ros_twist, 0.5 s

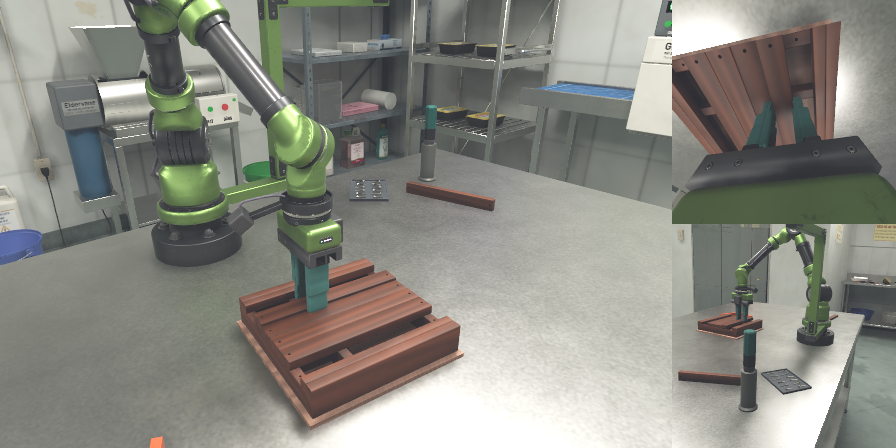R 369 13 62, 0 0 -100, -99 13 0, 26. Camera 847 -312 432, -72 56 -41, 62 78 -2

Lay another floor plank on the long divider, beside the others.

twist: {linear: {x: 0.000, y: -0.001, z: 0.000}, angular: {x: 0.00, y: 0.00, z: 0.01}}
gripper: {position: 0.041}
